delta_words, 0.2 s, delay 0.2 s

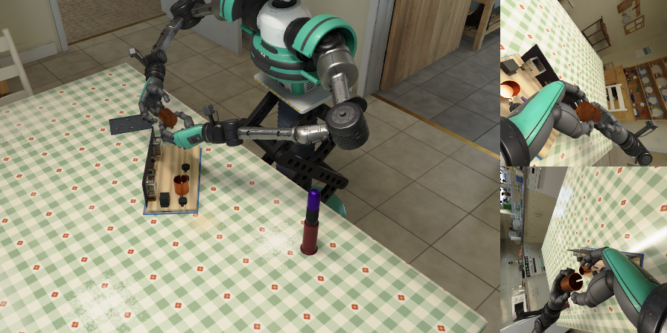R -287 869 1343, 55 0 -83, -61 68 -41, 59, tips 15 10 125, 24 84 125, 6 84 126, -10 40 66, -21 39 59. L -244 870 1281, -55 0 83, 76 -42 50, 37, tips 15 -20 124, 24 -72 125, 6 -73 125, -10 -43 56, -22 -42 51. Base. Camera 1069, 0 63 77, 100 1 0

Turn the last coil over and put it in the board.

R right 2 down 1 near 3 tipaway 0t500500500i500500500m500500500r500500500l500500500 L right 0 tipaway 0 close 15t502481496i499511498m500509498r500501500l501501501 B500500500
